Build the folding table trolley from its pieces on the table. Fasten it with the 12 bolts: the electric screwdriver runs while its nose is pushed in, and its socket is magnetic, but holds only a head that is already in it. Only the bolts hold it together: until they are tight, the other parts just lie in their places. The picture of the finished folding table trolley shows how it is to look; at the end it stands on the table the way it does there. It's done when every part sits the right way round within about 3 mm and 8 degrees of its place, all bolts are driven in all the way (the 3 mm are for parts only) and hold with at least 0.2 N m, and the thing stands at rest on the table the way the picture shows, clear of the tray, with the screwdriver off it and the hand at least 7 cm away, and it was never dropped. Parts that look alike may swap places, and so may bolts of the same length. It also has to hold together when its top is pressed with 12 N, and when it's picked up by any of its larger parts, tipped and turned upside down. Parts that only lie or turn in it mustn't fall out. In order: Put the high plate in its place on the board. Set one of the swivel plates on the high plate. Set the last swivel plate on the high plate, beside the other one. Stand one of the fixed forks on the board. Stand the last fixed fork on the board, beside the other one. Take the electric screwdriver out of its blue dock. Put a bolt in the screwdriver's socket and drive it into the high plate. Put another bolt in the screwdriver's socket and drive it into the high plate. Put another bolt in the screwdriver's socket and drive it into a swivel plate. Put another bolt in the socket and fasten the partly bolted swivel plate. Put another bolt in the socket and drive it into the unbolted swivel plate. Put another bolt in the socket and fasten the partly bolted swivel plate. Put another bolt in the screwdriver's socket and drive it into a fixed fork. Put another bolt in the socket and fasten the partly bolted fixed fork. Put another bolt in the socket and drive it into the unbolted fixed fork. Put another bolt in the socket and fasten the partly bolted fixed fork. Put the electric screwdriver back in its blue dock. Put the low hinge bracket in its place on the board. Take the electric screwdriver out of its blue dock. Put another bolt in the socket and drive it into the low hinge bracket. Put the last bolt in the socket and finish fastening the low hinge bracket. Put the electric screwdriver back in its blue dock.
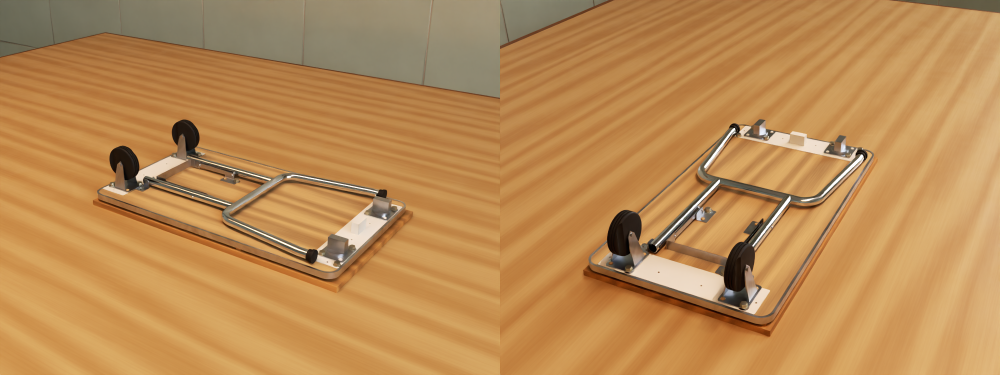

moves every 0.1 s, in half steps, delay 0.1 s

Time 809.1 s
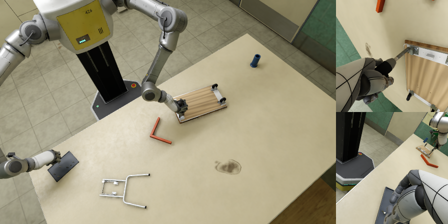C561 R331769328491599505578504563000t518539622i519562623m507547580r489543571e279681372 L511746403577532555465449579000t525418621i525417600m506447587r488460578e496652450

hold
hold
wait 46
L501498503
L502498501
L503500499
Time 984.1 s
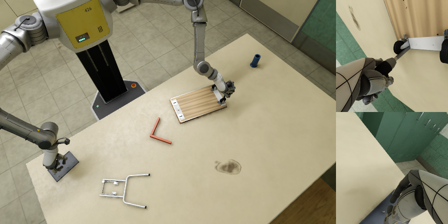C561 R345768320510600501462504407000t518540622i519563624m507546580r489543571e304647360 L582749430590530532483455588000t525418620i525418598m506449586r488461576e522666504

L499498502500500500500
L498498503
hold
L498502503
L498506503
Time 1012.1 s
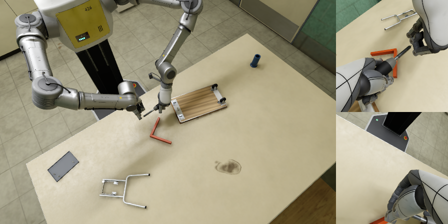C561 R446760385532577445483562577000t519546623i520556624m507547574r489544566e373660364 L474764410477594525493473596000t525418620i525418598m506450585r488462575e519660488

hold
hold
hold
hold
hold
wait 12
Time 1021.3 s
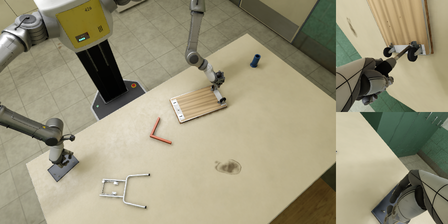C561 R352768327512599505459510409000t518539622i519562623m507547580r489543571e308645358 L569746446590529533485449585000t525418620i525418598m506450585r488462575e523654512

hold
hold
hold
hold
hold
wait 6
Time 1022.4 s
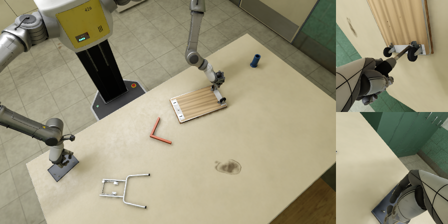C561 R352768327512599505459510409000t518539622i519562623m507547580r489543571e308645358 L569746446590529533485449585000t525418620i525418598m506450585r488462575e523654512

hold
hold
hold
hold
hold
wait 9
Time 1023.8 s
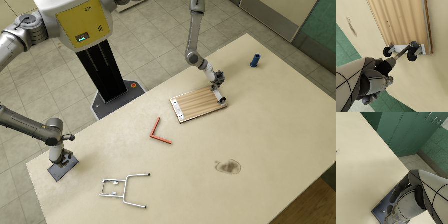C561 R352768327512599505459510409000t518539622i519562623m507547580r489543571e308645358 L569746446590529533485449585000t525418620i525418598m506450585r488462575e523654512

hold
hold
hold
hold
hold
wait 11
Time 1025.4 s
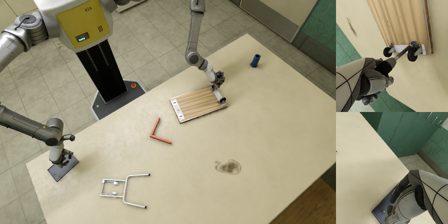C561 R352768327512599505459510409000t518539622i519562623m507547580r489543571e308645358 L569746446590529533485449585000t525418620i525418598m506450585r488462575e523654512

hold
L498496503
L498496506
L497494508
L497494508
L497496508
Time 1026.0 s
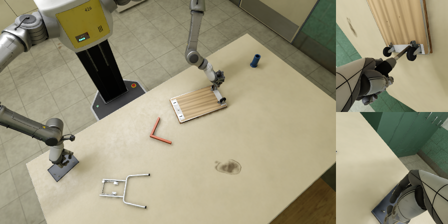C561 R352768327512599505459510409000t518539622i519562623m507547580r489543571e308645358 L569746447590529533485449585000t525418620i525418598m506450585r488462575e523654513

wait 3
L499498502
hold
L497498501
hold
L496498502
L499498502
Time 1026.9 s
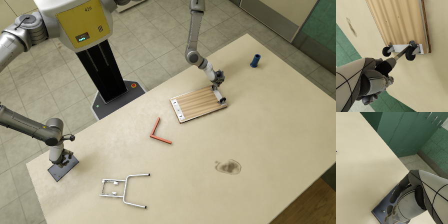C561 R352768327512599505459510409000t518539622i519562623m507547580r489543571e308645358 L569746447590529533485449585000t525418620i525418598m506450585r488462575e523654514

L502498501
L500498500
L496498500
hold
L498496503
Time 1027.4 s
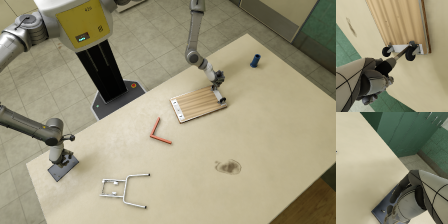C561 R352768327512599505459510409000t518539622i519562623m507547580r489543571e308645358 L569746447590529533485449585000t525418620i525418598m506450585r488462575e523654514

L501496503
hold
L497496501
L496496502
hold
L498498503
L499500502
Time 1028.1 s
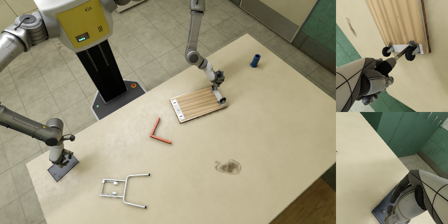C561 R352768327512599505459510409000t518539622i519562623m507547580r489543571e308645358 L569746447590529533485449585000t525418620i525418598m506450585r488462575e523654514

hold
hold
hold
L497496501
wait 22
L499498502
L499500502
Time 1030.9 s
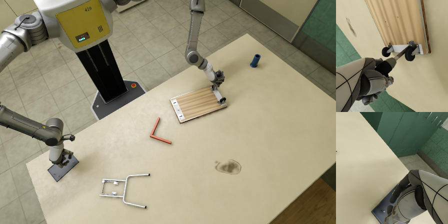C561 R352768327512599505459510409000t518539622i519562623m507547580r489543571e308645358 L569747447590529533485449585000t525418620i525418598m506450585r488462575e523655514

L497502501500500500500
L497502501
L498502503501500498500
L499502502
L499504502
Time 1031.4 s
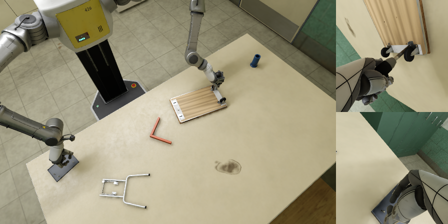C561 R352768327512599505459510409000t518539622i519562623m507547580r489543571e308645358 L569747447590528533485449585000t525418620i525418598m506450585r488462575e523655513

L499504502501500498500
L500504500
L501504503
hold
L498502506
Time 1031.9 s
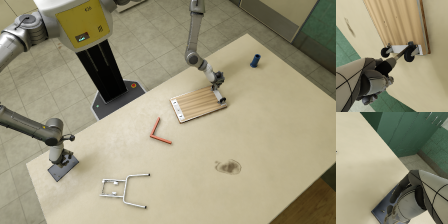C561 R351768327512599506459510409000t518539622i519562623m507547580r489543571e309646358 L569748447590528533485449585000t525418620i525418598m506450585r488462575e523656513

hold
L498504503
L499504502
L501504503
hold
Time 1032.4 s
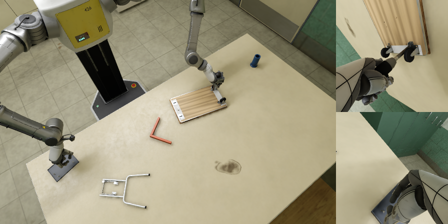C561 R351768327512599506459510409000t518539622i519562623m507547580r489543571e309646358 L569748447590528533485449585000t525418620i525418598m506450585r488462575e523656513

L500504504
hold
L500506504
hold
hold
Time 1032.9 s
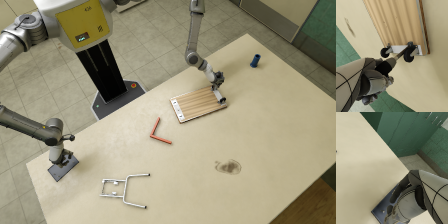C561 R351768327512599505459510409000t518539622i519562623m507547580r489543571e309646358 L569748447590528533485449585000t525418620i525418598m506450585r488462575e523656513

L498506503
R501498503
hold
hold
hold
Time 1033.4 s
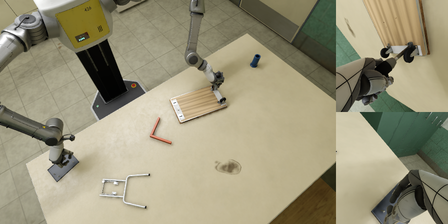C561 R351768327512599505459510409000t518539622i519562623m507547580r489543571e309646358 L569748447590528533485449585000t525418620i525418598m506450585r488462575e523656513

L500506504
hold
hold
hold
hold
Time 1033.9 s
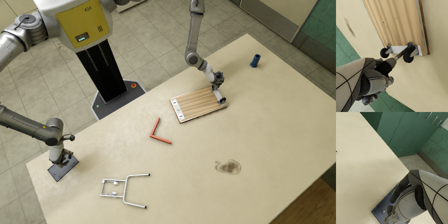C561 R351768327512599505459510409000t518539622i519562623m507547580r489543571e309646358 L569749447590528533485449585000t525418620i525418598m506450585r488462575e523656513

hold
hold
hold
L501502503501500498500
L501500503500500500500
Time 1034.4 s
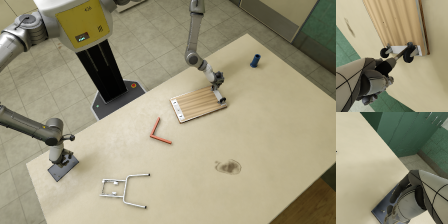C561 R352768327512599505459510409000t518539622i519562623m507547580r489543571e309646358 L569749447590528533485449585000t525418620i525418598m506450585r488462575e523656513

L499498502
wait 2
L498502503
L498504503
L498508503501500498500
L498508503502500497500
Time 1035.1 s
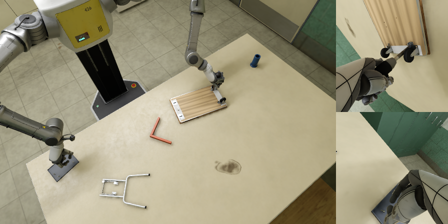C561 R352768327512599505459510409000t518539622i519562623m507547580r489543571e309646358 L569748447590529533485449585000t525418620i525418598m506450585r488462575e523656513

L500508504
hold
hold
hold
hold
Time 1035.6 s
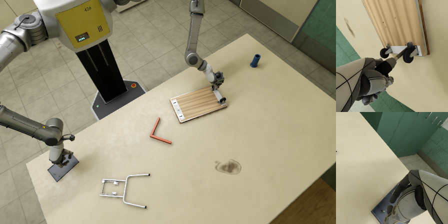C561 R351768327512599505459510409000t518539622i519562623m507547580r489543571e309646358 L569749447590528533485449585000t525418620i525418598m506450585r488462575e523657513

hold
hold
hold
hold
hold
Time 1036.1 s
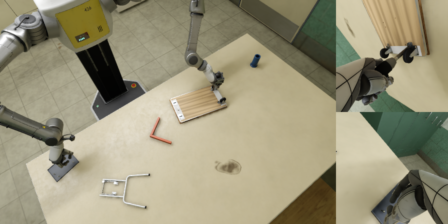C561 R351768327512599506459510409000t518539622i519562623m507547580r489543571e309646358 L569749447590528533485449585000t525418620i525418598m506450585r488462575e523657513

hold
Li500505498m500500496
hold
hold
hold
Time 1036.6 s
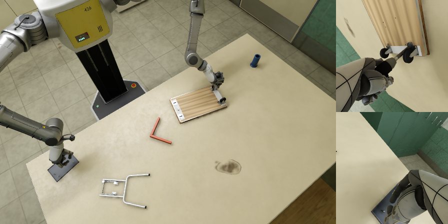C561 R351768327512599506459510409000t518539622i519562623m507547580r489543571e309646358 L569749447590528533485449585000t525418620i526418598m506450585r488462575e523657513

hold
hold
hold
hold
hold
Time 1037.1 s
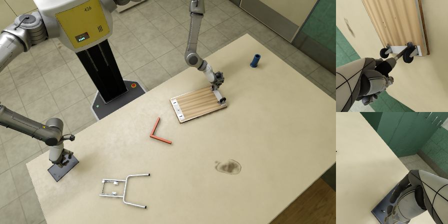C561 R351768327512599505459510409000t518539622i519562623m507547580r489543571e309646358 L569749447590528533485449585000t525418620i526418598m506450585r488462575e523657513

hold
hold
hold
hold
hold
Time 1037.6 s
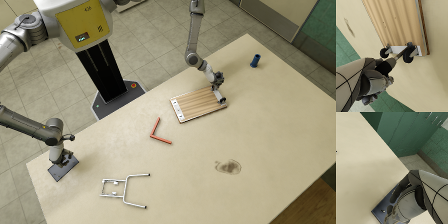C561 R351768327512599505459510409000t518539622i519562623m507547580r489543571e309646358 L569749447590528533485449585000t525418620i526418598m506450585r488462575e523657513

L498502503
L498498503500500500500
L500496504
L500498504500500500500
L499498502
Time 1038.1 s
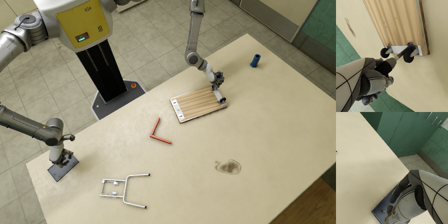C561 R352768327512599506459510409000t518539622i519562623m507547580r489543571e309646358 L569748447590529533485449585000t525418620i526418598m506450585r488462575e524656513

Le500498488
hold
L499502502501500498500
L498506503501500498500
L498508503
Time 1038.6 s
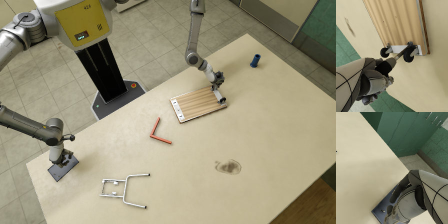C561 R352768327512599506459510409000t518539622i519562623m507547580r489543571e309645358 L569748447590528533485449585000t525418620i526418598m506450585r488462575e523656512

L501506503501500498500
L501506503
hold
hold
hold
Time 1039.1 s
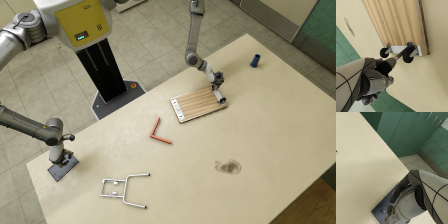C561 R351768327512599505459510409000t518539622i519562623m507547580r489543571e310645358 L569749447590528533484449585000t525418620i526418598m506450585r488462575e523657512

hold
hold
hold
hold
hold
